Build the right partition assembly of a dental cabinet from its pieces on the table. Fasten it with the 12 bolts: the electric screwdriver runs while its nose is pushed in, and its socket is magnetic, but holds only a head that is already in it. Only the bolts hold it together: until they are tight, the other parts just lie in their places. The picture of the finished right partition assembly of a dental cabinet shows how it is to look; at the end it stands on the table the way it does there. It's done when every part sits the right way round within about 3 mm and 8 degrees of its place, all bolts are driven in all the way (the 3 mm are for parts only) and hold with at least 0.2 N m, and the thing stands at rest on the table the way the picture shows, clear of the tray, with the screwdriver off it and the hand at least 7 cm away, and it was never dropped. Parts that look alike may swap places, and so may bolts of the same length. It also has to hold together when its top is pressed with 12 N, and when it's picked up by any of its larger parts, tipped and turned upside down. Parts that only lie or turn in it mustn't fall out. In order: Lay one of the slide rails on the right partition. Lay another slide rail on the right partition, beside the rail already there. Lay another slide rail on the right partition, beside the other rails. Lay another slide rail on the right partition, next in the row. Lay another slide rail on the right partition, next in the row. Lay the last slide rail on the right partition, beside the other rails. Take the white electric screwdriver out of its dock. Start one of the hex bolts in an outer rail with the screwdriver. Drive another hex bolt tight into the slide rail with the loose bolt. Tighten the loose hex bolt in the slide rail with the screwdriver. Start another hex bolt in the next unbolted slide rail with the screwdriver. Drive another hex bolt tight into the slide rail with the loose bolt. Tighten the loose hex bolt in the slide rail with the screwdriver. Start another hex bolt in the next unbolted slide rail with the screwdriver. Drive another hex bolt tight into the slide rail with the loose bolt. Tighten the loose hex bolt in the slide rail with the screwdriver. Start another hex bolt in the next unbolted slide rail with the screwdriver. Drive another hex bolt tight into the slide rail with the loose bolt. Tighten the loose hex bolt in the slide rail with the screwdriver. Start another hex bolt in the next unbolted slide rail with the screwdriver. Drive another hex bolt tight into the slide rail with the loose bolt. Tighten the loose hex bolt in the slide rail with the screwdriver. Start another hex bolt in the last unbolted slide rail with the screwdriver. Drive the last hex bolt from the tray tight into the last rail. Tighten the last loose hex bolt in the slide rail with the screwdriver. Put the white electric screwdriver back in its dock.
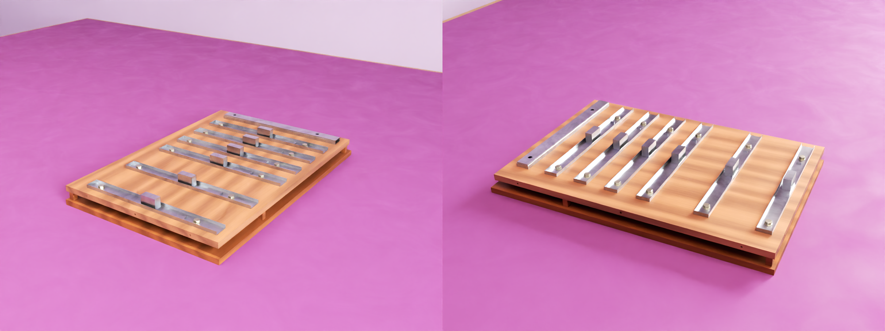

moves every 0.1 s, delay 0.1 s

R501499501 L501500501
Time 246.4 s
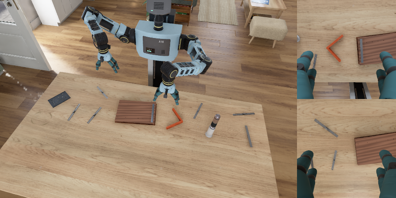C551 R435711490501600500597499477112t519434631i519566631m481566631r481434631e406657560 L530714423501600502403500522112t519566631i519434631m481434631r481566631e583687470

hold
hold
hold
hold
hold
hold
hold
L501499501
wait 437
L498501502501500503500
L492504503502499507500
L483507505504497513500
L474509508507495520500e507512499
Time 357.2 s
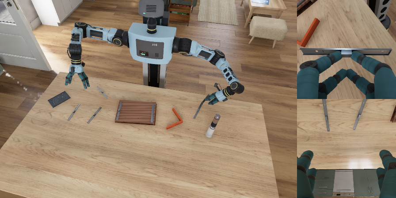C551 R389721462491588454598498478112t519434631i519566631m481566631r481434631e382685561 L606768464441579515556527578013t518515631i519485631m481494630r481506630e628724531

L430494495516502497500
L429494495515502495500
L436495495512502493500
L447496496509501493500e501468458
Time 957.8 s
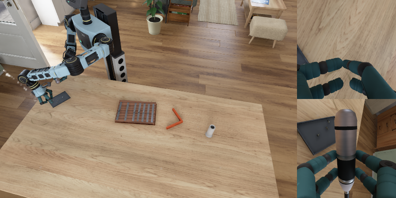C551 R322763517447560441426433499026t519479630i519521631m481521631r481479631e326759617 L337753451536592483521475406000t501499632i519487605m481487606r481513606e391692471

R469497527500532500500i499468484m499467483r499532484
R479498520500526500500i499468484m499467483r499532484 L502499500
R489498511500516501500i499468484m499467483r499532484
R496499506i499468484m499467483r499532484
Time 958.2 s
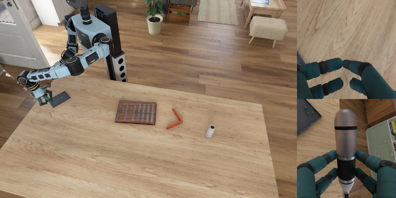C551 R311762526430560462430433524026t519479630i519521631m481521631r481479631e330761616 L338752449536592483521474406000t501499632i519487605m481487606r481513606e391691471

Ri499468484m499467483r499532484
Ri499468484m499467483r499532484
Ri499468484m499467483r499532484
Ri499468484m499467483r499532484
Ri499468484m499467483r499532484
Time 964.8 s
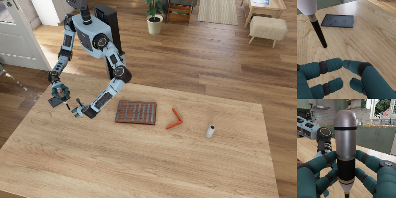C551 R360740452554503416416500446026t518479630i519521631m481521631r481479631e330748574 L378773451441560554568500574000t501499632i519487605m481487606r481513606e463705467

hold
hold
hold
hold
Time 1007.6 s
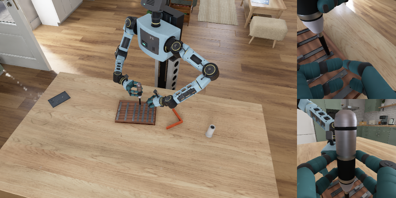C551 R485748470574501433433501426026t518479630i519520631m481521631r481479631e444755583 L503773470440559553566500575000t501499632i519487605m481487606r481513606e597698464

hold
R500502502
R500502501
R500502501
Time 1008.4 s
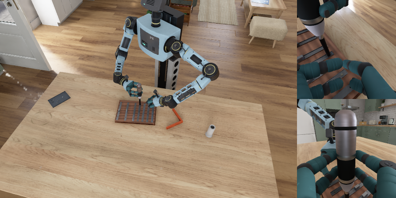C551 R485750470574501433433501426026t518479630i519520631m481521631r481479631e445755583 L503773470440559553566500575000t501499632i519487605m481487606r481513606e597698464

R500503501 L500500501
R500503501
R500503501
hold
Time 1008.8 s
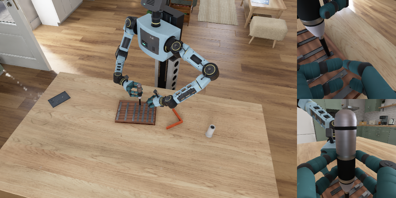C551 R485750470574501433433501426026t518479630i519520631m481521631r481479631e445755583 L503773470440559553566500575000t501499632i519487605m481487606r481513606e597698464

R500503502
hold
R500503501
R500503501
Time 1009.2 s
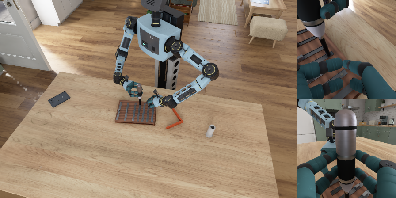C551 R485751470574501433433501426026t518479630i519520631m481521631r481479631e445755583 L503773470440559553566500575000t501499632i519487605m481487606r481513606e597698464

R500503501
hold
R500504502
hold
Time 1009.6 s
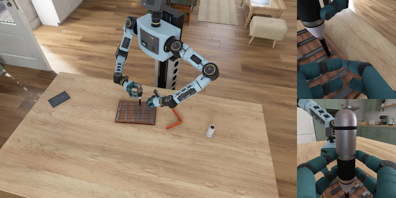C551 R485751470574501433433501426026t519479630i519520631m481521631r481479631e445755583 L503773470440559553566500575000t501499632i519487605m481487606r481513606e597698464

hold
hold
hold
R500503501
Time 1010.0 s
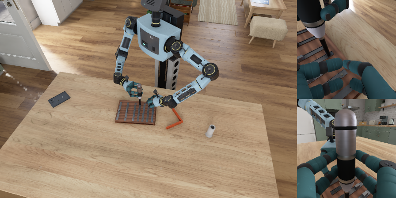C551 R485751470574501433433501426026t519479630i519520631m481521631r481479631e445756583 L503773470440559553566500575000t501499632i519487605m481487606r481513606e597698464

hold
R500504501
hold
hold
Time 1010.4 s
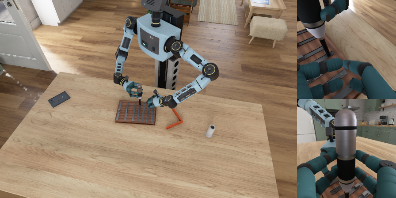C551 R485751470574501433433501426026t519479630i519520631m481521631r481479631e446756583 L503773470440559553566500575000t501499632i519487605m481487606r481513606e597698464

hold
Ri500468484r500532484
Rt500518493i500466483m500466483r500530485
Ri500465482m500465482
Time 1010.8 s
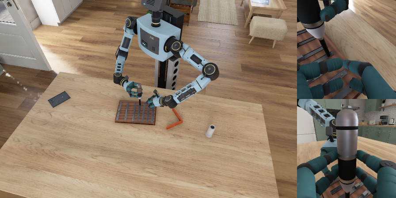C551 R485751470574501433433501426026t519480629i519522631m481522632r481480630e446755583 L503773470440559553566501575000t501499632i519487605m481487606r481513606e597698464

hold
hold
Ri500466482
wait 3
Re535511497
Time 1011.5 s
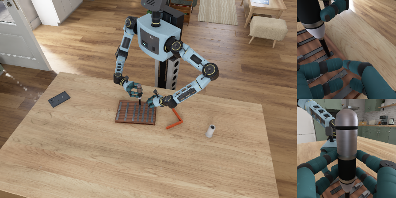C551 R485751470574501433433501426026t519480630i519522631m481522631r481480630e446756583 L503773470440559553566500575000t501499632i519487605m481487606r481513606e597698464

hold
R500504501
hold
hold
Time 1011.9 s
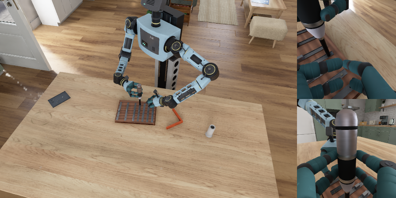C551 R485751470574501433433501426026t519480630i519522631m481522631r481480630e454758582 L503773470440559553566501575000t501499632i519487605m481487606r481513606e597698464

R500501502t500519493
R498499501501500498500
R494498499502500495500
R489499498503500491500r500531486
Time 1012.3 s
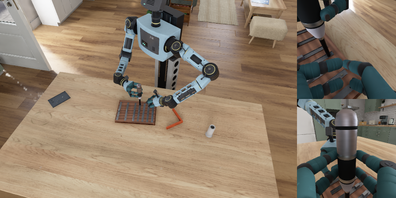C551 R485751470574501433433501426026t519479630i519521631m481522631r481480630e454758582 L503773470440559553566500575000t501499632i519487605m481487606r481513606e597698464

R485501496504500488500
R482503495505500485500
R481504495505500484500r500531485
R481505495506500484500i500467483
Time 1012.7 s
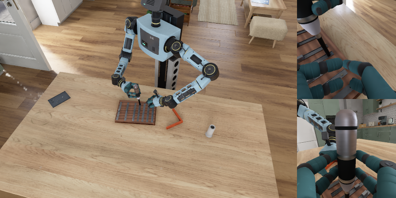C551 R480751468574494433434513426026t519479630i519521631m481521631r481479630e454758580 L503773470440559553566500575000t501499632i519487605m481487606r481513606e597698464

R480506495506500483500
R481507495506500484500
R483506496505501486500
R487502497504501489500
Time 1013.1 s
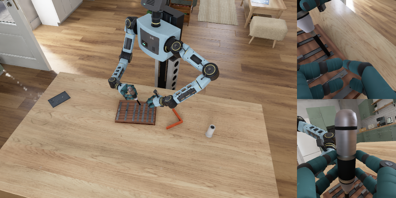C551 R474753466572485432438529427026t519479630i519521631m481521631r481479630e455757577 L503773470440559553566500575000t501499632i519487605m481487606r481513606e597698464

R491496498
R494488499501500497500
R494482500
R495482500
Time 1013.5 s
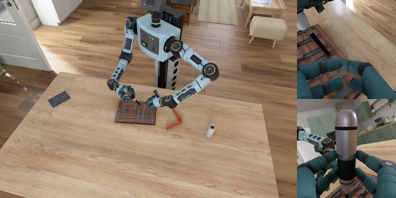C551 R470752465570481431441538429026t519479630i519521631m481521631r481479630e455756575 L503773470440559553566500575000t501499632i519487605m481487606r481513606e597698464

hold
hold
hold
hold
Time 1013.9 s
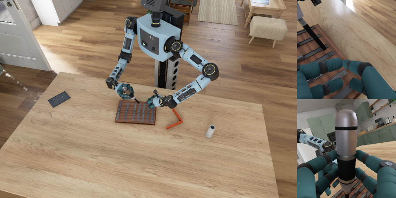C551 R469748465570481431441538429026t519479630i519521631m481521631r481479630e454755575 L503773470440559553566500575000t501499632i519487605m481487606r481513606e597698464

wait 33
Rm501466482
Ri501467483m501466482
Ri501467483m501466482
Ri501467483m501466482
Ri501467483m501466482
Ri501467483m501466482
Ri501467483m501466482
Ri501467483m501466482
Ri501467483m501466482r501531486
Ri501467483m501466482r501531486
Ri501467483m501466482r501531486
Ri501467483m501466482r501531485
Ri501467483m501466482r501531485
Ri501467483m501466482r501531485
Ri501467483m501466482r501531485
Ri501467483m501466482r501531485
Ri501467483m501466482r501531485
Ri501467483m501466482r501531485
Ri501467483m501466482r501531485
Ri501467483m501466482r501531485
Ri501467483m501466482r501531485
Ri501467483m501466482r501531485
Ri501467483m501466482r501531485
Ri501467483m501466482r501531485
Ri501467483m501466482r501531486
Ri501467483m501466482r501531486
Ri501467483m501466482r501531485
Ri501467483m501466482r501531485
Ri501467483m501466482r501531485
Ri501467483m501466482r501531486
Ri501467483m501466482r501531486
Ri501467483m501466482r501531486
Ri501467483m501466482r501531485
Ri501467483m501466482r501531485
Ri501467482m501466481r501531485
Ri501467482m501466481r501531485
Ri501467483m501466482r501531485
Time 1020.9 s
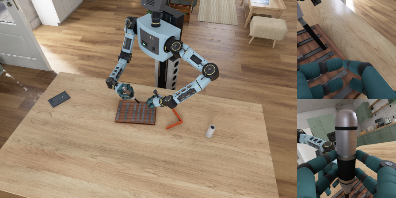C551 R469748465570481431441538429026t519479630i519521630m481521631r481479631e454755575 L503773470440559553566500575000t501499632i519487605m481487606r481513606e597698464

Ri501467483m501467482r501532485
Ri501467483m501467482r501532485
Ri501467483m501467482r501532485
Ri501467483m501467482r501532485
Ri501467483m501467482r501532485
Ri501467483m501467482r501532485
Ri501467483m501467482r501532485
Ri501467483m501467482r501532485
R500498502i501467483m501467482r501532485
R501496503i501467483m501467482r501532485 L500496501
R502492505500500502500i501467483m501467482r501532485 L500491501
R506490512500501505500i501467483m501467482r501532485 L498487502498503500500
R510488521500501509500i501467483m501467482r501532485 L495485502497508499500
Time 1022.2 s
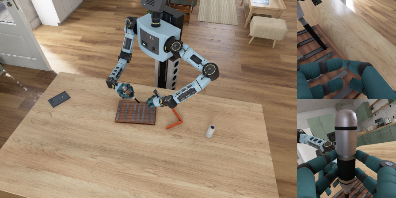C551 R469747465570481431441538429026t519479630i519521630m481521631r481479631e454756576 L503772470440559553566500575000t501499632i519487605m481487606r481513606e597698465

R514487530500502512500i501467483m501467482r501532485 L489483504494517499500
R516487535500502515500i501467483m501467482r501532485 L482482506491526498500
R518487538500502518500i501467483m501467482r501532485 L475482508488532498500
R519487540499502520500i501468483m501467482r501532485 L469483510486535498500
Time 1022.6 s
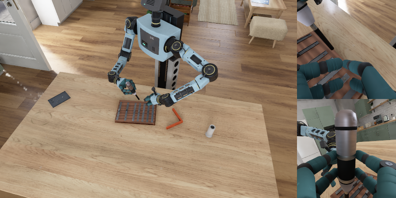C551 R473744473570491429434530431026t519479630i519521630m481521631r481479631e452759586 L500767471449563559578504563000t501499632i519487605m481487606r481513606e594699462

R519487541499503522500i501468483m501467482r501532485 L465484512486537498500e443516472
R519488542500503524500i501468483m501467482r501532485e478495537 L461486513485537498500
R518490539500503526500i501468483m501467482r501532485 L458488514485538497500
R516493535500503527500i501468483m501467482r501532485 L456491515485538497500
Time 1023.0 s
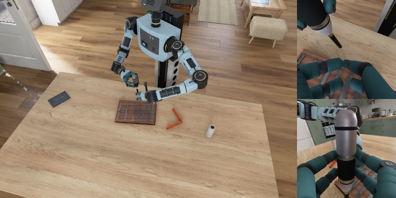C551 R479741486567509427426513434026t519479630i519521630m481520631r481479631e447759599 L490762475477573564596509525000t501499632i519487605m481487606r481513606e577705453

R514496528500503527500i501468483m501467482r501532485 L454493516485538498500
R512499522500503527500i501468483m501467482r501532485 L453496517485537498500
R510502515500504528500i501468483m501467482r501532485 L453498518485537498500
R507505509500504528500i501468484m501467483r501532485 L454501518485538498500
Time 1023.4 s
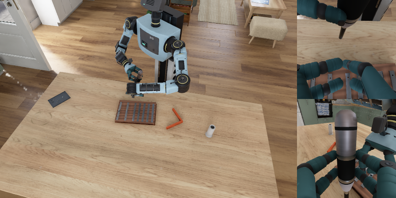C551 R484740495558529424423489437026t519479630i519520630m481520631r481478631e441757606 L476760480506583555598506480000t501499632i519487605m481487606r481513606e550707449

R505509501501504529500i501468484m501467483r501532485 L455504518485538499500e418491525
R504512494501505529500t499520493i501468484m501467483r501532485 L456506517485538499500
R502515485501505530500i501468484m501467483r501532485 L459508517485538499500
R501518476500505531500i501468484m501467483r501532485 L462511516485538499500
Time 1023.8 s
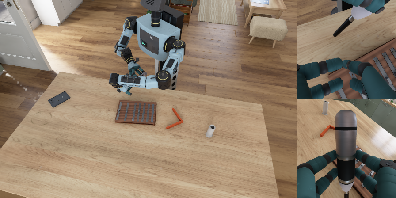C551 R486743496541547422428465440026t519479630i519520630m481520631r481478631e441756602 L461762485527590533580498440000t501499632i519487605m481487606r481513606e522705456

R500520468500504530500i501468484m501467483r501532485 L466514515485538499500
R499521464501504528500i501469484m501467483r501532485 L470516514485537499500
R498518467501503523500i501469484m501467483r501532485 L477515511487533499500
R499514472501503517500i501469484m501468483r501532485 L484514508489527499500
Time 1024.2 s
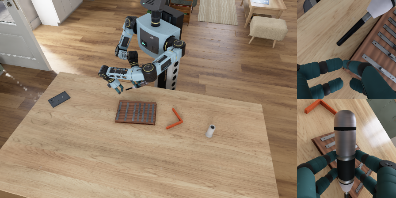C551 R486751486519558421441442444026t518478631i519520630m481520631r481478631e443755590 L450766489538593503547484413000t501499632i519487605m481487606r481513606e503703471

R500508482500501511500i501469484m501468483r501533485 L490510505493519500500
R500504490i501469484m501468483r501533484
Ri501469484m501468483r501533484
Ri501469484m501468483r501533484
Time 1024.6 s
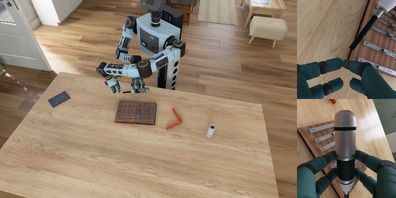C551 R485755479508561421450434444026t518478631i519520630m481520630r481478631e445754582 L446770490538592485524475406000t501499632i519487605m481487606r481513606e497704478

Ri501469484m501468483r501533484
Ri501469484m501468483r501533484
Ri501469484m501468483r501533484
Ri501469484m501468483r501533484 B501499500
Rt500521492i501469484m501468483r501533484 B504496500
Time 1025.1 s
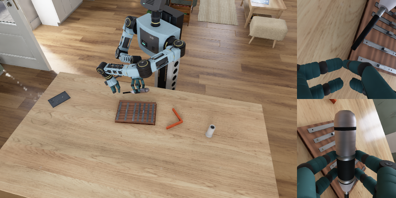C551 R485755478508560421450434444026t518478631i519520630m481520630r481478631e445754582 L446770490537592484523475406000t501499632i519487605m481487606r481513606e497704478

Ri501469484m501468483r501533484 B510492500
Ri501469484m501468483r501533484 B517486500
R498499501i501469484m501468483r501533484 B523480500
Ri501469484m501468483r501533484 B528475500
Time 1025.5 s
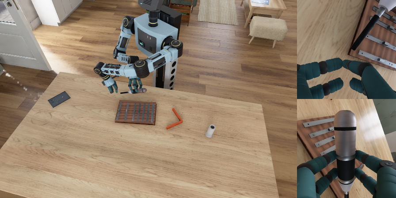C551 R479755478508561421450434444026t518478631i519520630m481520630r481478631e439754582 L439770490537592485524475406000t501499632i519487605m481487606r481513606e491704478

Ri501469484m501468483r501533484 B533471500
Ri501469484m501468483r501533484 L501499502499500500500 B538467500
Ri501469484m501468483r501533484 B542463500
Ri501469484m501468483r501533484 L500500501 B546460500
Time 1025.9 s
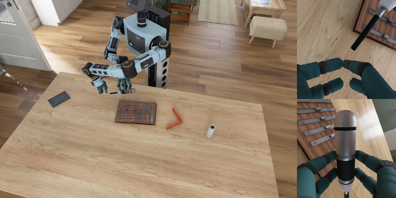C551 R458755477508561421450434444026t518478631i519520630m481520630r481478631e420754581 L419770489537592484523474406000t501499632i519487605m481487606r481513606e472704477

Ri501469484m501468483r501533484 B549458500
Ri501469484m501468483r501533484 B550456500
Ri501469484m501468483r501533484 B551455500
Ri501469484m501468483r501533484 B552455500
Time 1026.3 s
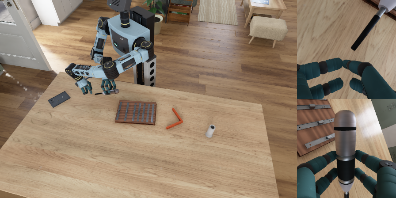C551 R429755476508561421450434444026t518478631i519520630m481520630r481478631e392754580 L390770488537592484523474406000t501499632i519487605m481487606r481513606e444704476

Rm501468484r501533484 B552455500
Rm501468484r501533484 B551456500
Rm501468484r501533484 B549457501
Rm501468484r501533484 B546460501
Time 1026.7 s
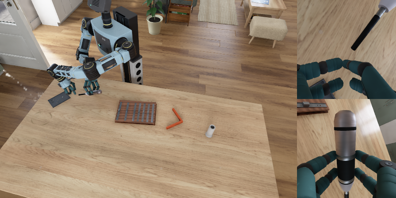C551 R398755474508560421450434444026t518478631i519520630m481520630r481478631e362754578 L359770486537592484523474406000t501499632i519487605m481487606r481513606e414704474

Rm501468484r501533484 B543463500
Rm501468484r501533484 B539466499
Rm501468484r501533484 B534470500
Rm501468484r501533484 B529475500
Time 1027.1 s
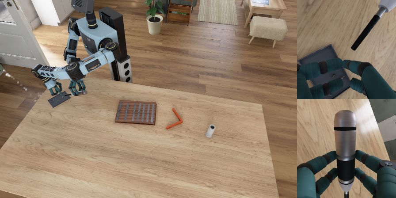C551 R374755473508560421450434444026t518478631i519520630m481520630r481478631e336754577 L335770485537591484523474406000t501499632i519487605m481487606r481513606e388704473

Rm501468484r501533484 B524480500
B518485500
B511490500
B505495500
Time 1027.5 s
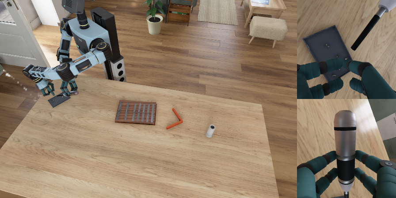C551 R361755473508560421450434444026t518478631i519520630m481520630r481478631e322754576 L322770484537591484523474406000t501499632i519487605m481487606r481513606e374704472

Rt501521492
hold
hold
hold
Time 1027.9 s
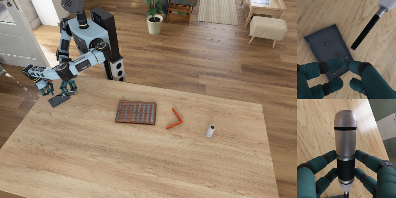C551 R361755473508560421450434444026t519478631i519520630m481520630r481478631e320754576 L322770485537592484524474406000t501499632i519487605m481487606r481513606e372704472

hold
hold
Ri501469485
hold
hold
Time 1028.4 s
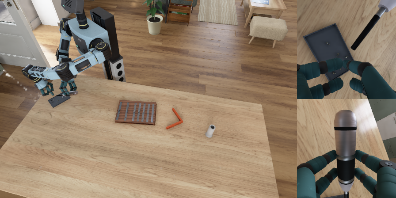C551 R361755473508560421450434444026t519478631i519520630m481520630r481478631e320754576 L322770484537592484524474406000t501499632i519487605m481487606r481513606e372704472

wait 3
Ri501469485
Ri501469485
Ri501469485
Ri501469485
hold
Ri501469485m501469484r501533483
Ri501469485m501469484r501533483
Ri501469485m501469484r501533483
Ri501469485m501469484r501533483
Ri501469485m501469484r501533483
Rt500521491i501469485m501469484r501533483
Ri501469485m501469484r501533483
Ri501469485m501469484r501533483
Ri501469485r501533484
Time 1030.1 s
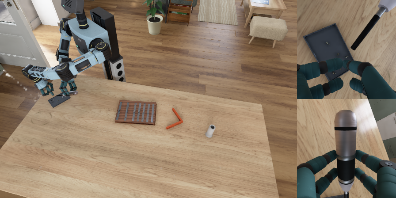C551 R361755473508560421450434444026t519478630i519520630m481520630r481478631e320754576 L322770484537592484524474406000t501499632i519487605m481487606r481513606e372704472

Ri501469485r501533484
Ri501469485r501533484
Ri501469485r501533484
R501500501i501469485r501533484 L501501501
R500507502i501469485m501468485r501533484 L501509503
R499517504i501469485m501468485r501533484 L500521505
R497529506500501500500i501469485m501468485r501533484 L499533507
R496537507i501469485m501468484r501533483 L498540509
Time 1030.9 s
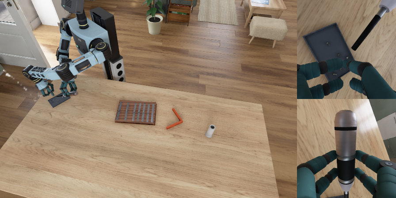C551 R361757473508560421450434444026t519478630i519520630m481520631r481478631e320755577 L322773485537591484523474406000t501499632i519487605m481487606r481513606e372705473

R495536507i501469485m501468484r501533484 L499536508
R496531506i501469485m501468484r501533484 L500528505
R497522504i501469485m501468484r501533484 L500519503
R498516503i501469485m501468484r501533483 L501514501
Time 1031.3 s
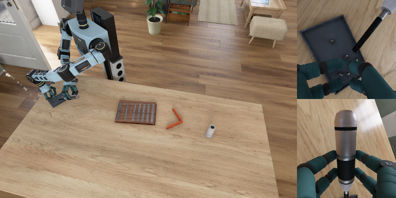C551 R359769475507560421449434445026t519478630i519520630m481520631r481478631e321756584 L321785487538591484524474406000t501499632i519487605m481487606r481513606e370712479

R500510502i501469485m501468484r501533483 L501509501
R501506501i501469485m501468484r501533483 L501507501
R501504501i501469485m501468484r501533483 L501505501
Ri501469485m501468484r501533484 L501504500
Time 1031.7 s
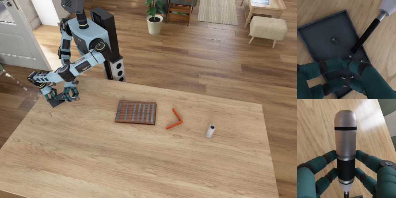C551 R358774475507560421450434445026t519478630i519520630m481520631r481479631e321757586 L321789487537591484524474406000t501499632i519487605m481487606r481513606e370714480

R500502501i501469485m501468484r501533484
Ri501469485m501468484r501532484
Ri501469485m501468484r501532484
Ri501469485m501467484r501532484
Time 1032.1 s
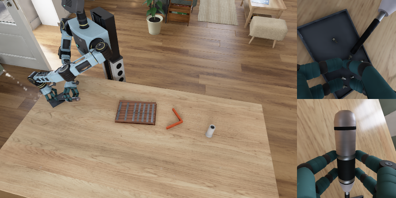C551 R358775475507561421450433445026t519478630i519520630m481521631r481479631e321757586 L321789488537591484523474406000t501500632i519487605m481487606r481513606e370714481

Ri501469484m501467483r501532484 Lt500499500
Ri501469484m501467483r501532484
R501499500i501469484m501467483r501532484 Lt499499500
Ri501469484m501467483r501532484 Lt499500501
Ri501469484m501467483r501532484
Ri501469484m501467483r501532484
